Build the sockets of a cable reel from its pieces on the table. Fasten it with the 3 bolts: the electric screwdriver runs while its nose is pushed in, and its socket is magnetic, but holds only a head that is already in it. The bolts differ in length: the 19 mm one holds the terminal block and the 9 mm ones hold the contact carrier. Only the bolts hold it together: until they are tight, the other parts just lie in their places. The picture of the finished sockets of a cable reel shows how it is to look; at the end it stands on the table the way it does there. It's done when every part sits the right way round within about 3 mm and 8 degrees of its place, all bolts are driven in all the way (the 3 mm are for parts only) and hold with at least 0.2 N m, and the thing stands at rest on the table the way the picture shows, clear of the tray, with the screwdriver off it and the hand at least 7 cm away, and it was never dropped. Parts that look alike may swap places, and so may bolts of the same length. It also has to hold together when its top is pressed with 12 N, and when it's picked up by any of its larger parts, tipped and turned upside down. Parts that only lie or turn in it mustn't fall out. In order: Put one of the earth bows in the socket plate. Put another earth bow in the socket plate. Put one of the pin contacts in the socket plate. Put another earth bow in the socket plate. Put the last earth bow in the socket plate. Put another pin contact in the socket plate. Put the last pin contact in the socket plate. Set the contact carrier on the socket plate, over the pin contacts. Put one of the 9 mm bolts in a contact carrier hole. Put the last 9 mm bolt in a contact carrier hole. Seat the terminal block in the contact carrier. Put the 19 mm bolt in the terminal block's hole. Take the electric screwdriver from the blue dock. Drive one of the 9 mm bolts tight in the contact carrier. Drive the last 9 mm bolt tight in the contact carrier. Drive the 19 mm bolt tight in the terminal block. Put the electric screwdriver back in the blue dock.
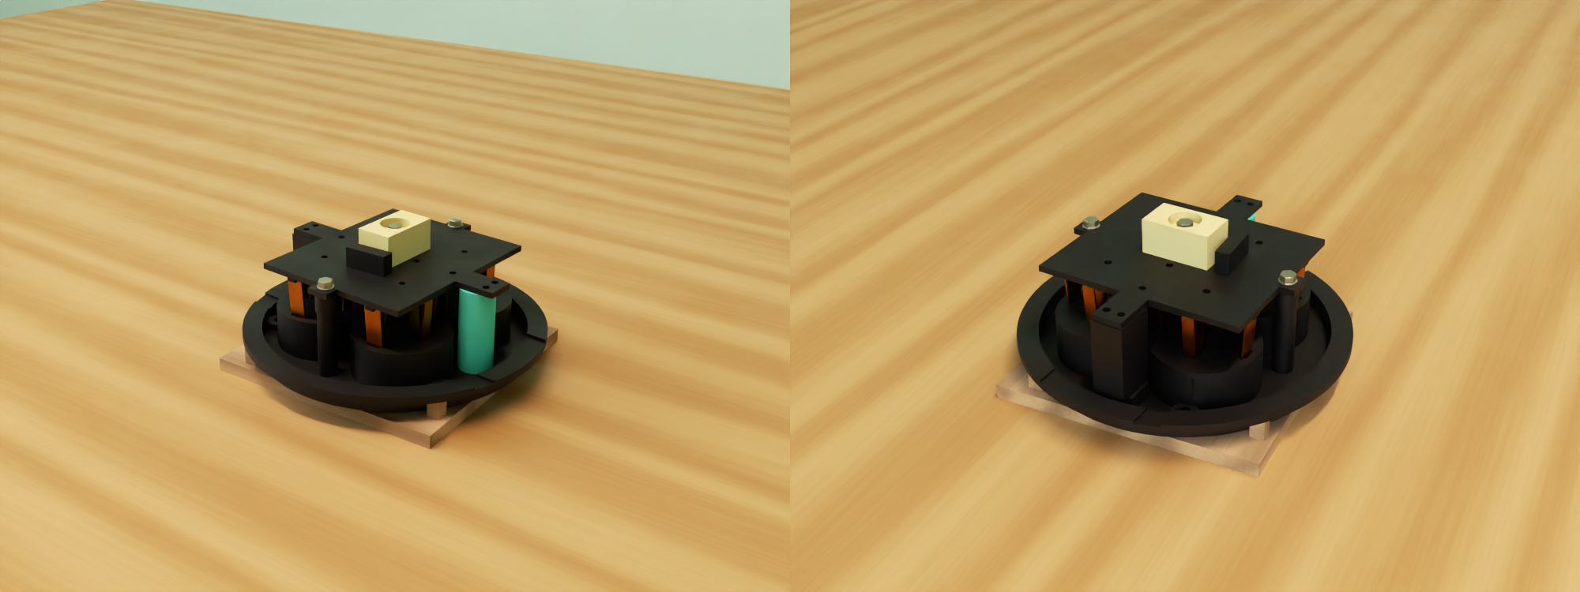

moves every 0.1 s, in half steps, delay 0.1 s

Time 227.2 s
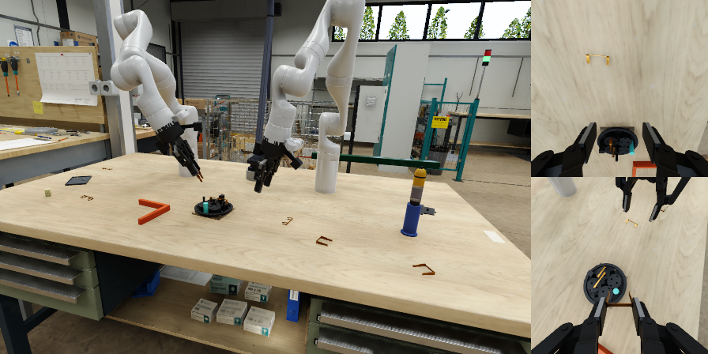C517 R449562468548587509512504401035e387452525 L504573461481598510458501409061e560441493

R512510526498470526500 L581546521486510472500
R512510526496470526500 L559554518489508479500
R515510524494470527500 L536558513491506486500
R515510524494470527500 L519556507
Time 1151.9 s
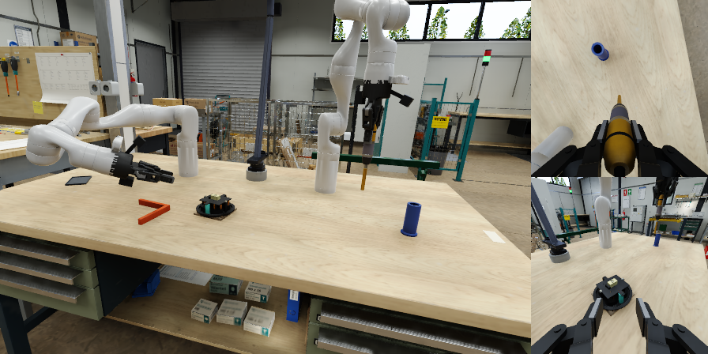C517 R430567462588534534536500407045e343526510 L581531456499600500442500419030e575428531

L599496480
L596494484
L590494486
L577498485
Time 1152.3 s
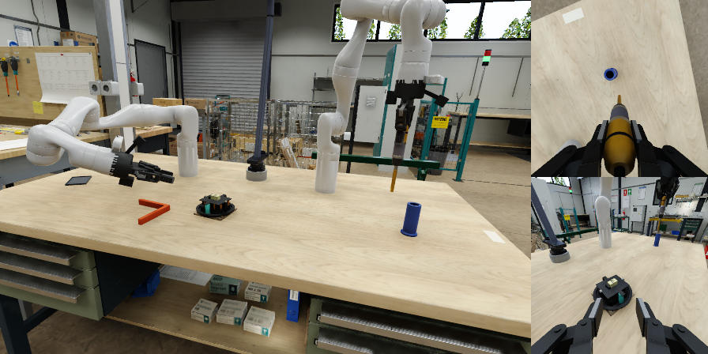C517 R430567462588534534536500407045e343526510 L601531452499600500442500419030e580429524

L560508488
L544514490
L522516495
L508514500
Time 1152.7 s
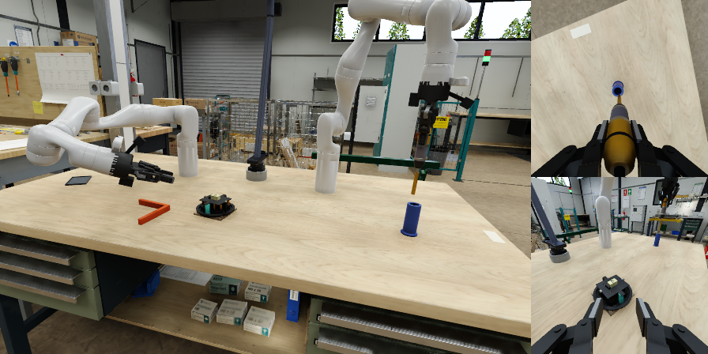C517 R430567462588534534536500407045e343526510 L615532449499600501442500419030e585431519

hold
hold
hold
L498498500
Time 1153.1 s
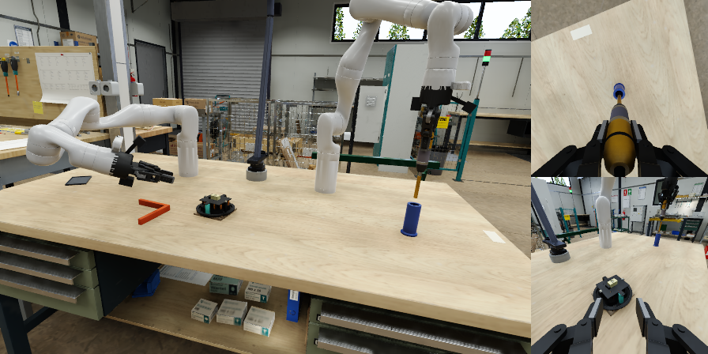C517 R430567462588534534536500407045e343526510 L616534449500600500442500419030e585431518

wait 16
L500502500
L502512500
L502526500
L501546502
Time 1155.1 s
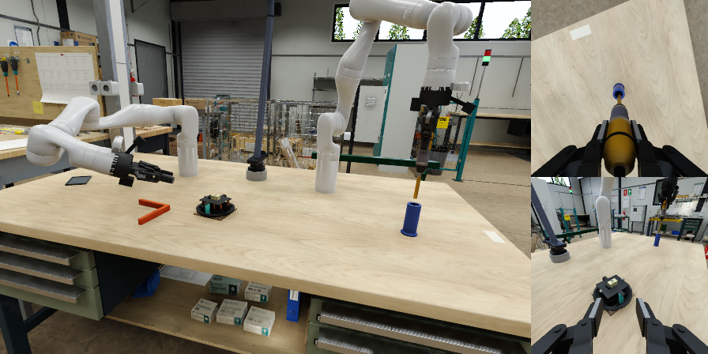C517 R430567462588534534536500407045e343526510 L616535449500600500442500419030e585431518

L501562502
L503572503
L504570501
L502564500
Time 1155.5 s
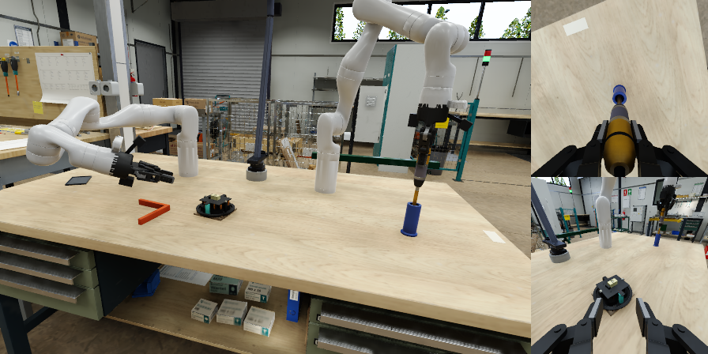C517 R430567462588534534536500407045e343526510 L616548449500600500442500419030e587433514

L500552498
L500538500
L500526500
L500518500
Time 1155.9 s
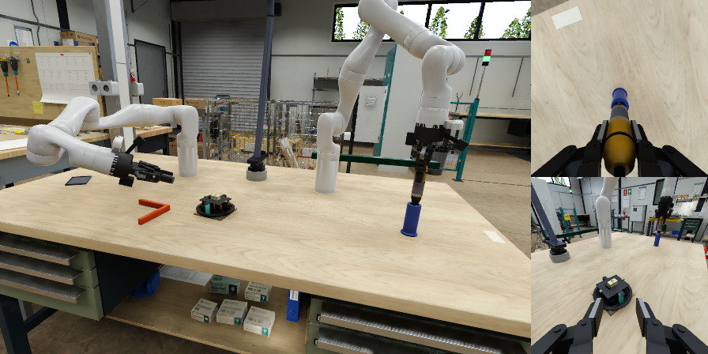C517 R430567462588534534536500407045e343526510 L616559449500600500442500419030e590435509

L498514501
L500506500
hold
hold
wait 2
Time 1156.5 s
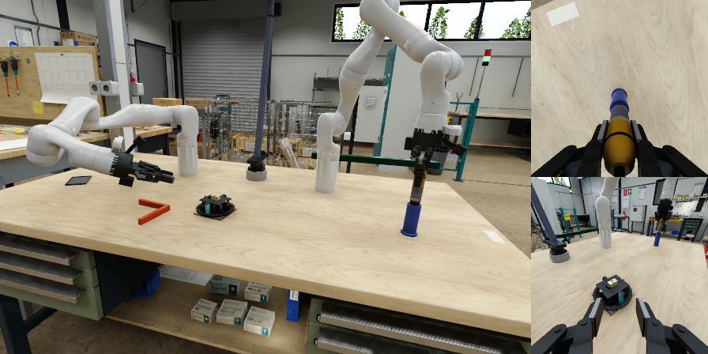C517 R430567462588534534536500407045e343526510 L616562449499600500442500419030e591436508

hold
hold
hold
L502504500500500498526
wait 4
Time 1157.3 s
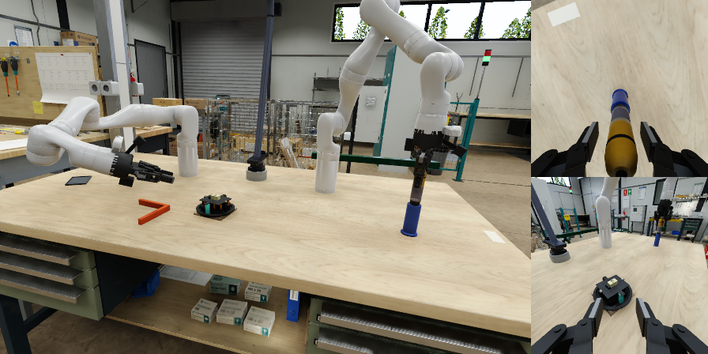C517 R430567462588534534536500407045e343526510 L616563449500600500442500419056e591436507

hold
L500496500
L500488500
L500472500
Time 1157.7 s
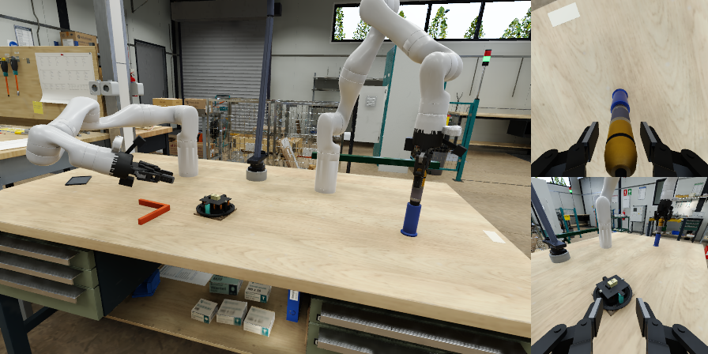C517 R430567462588534534536500407045e343526510 L616562449500600500442501419056e591436507

L500454502
L500438502
L500430502
L500430500
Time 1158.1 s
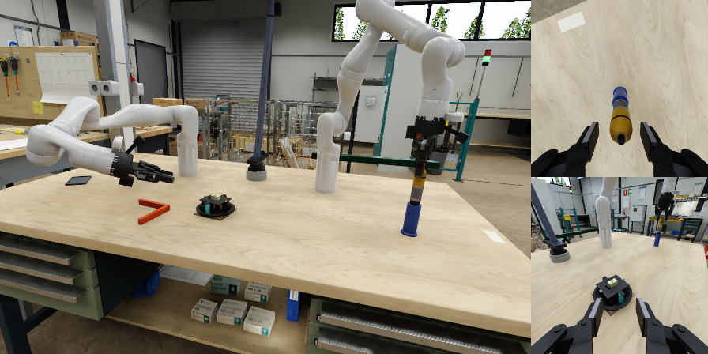C517 R430567462588534534536500407045e343526510 L616552450500600500442500419056e589434512

L500440498
L500456498
L500472498
L500484500
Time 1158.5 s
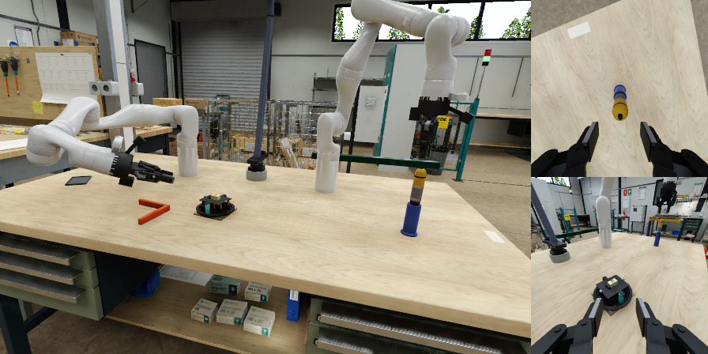C517 R430567462588534534536500407045e343526510 L616540450500600500442500419056e586432517

L500492500
hold
hold
hold
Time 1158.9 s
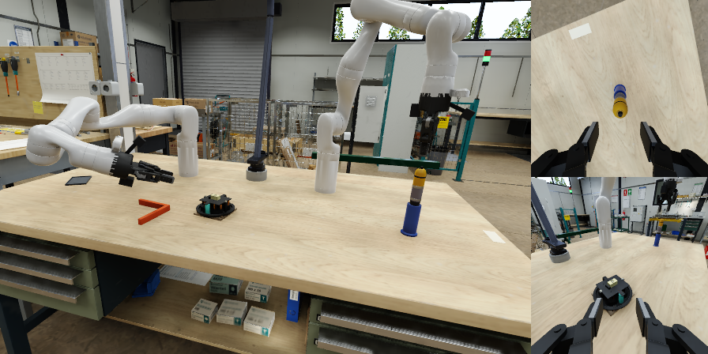C517 R430567462588534534536500407045e343526510 L616539450500600500442500419056e586431517

hold
hold
hold
hold
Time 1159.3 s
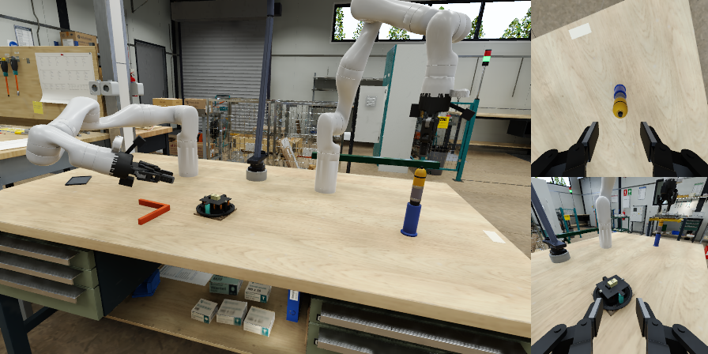C517 R430567462588534534536500407045e343526510 L616539450500600500442500419056e586432517

hold
hold
hold
hold
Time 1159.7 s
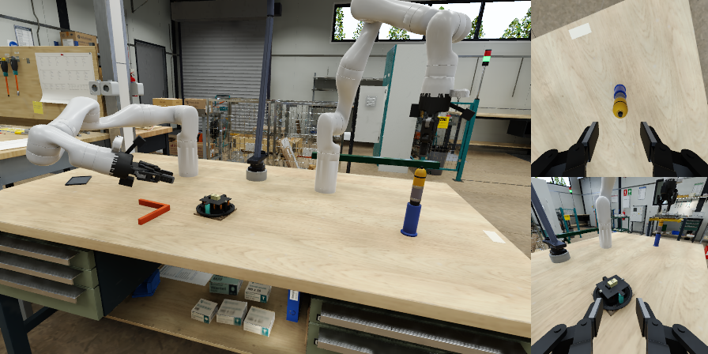C517 R430567462588534534536500407045e343526510 L616539450500600500442501419056e586432517

done
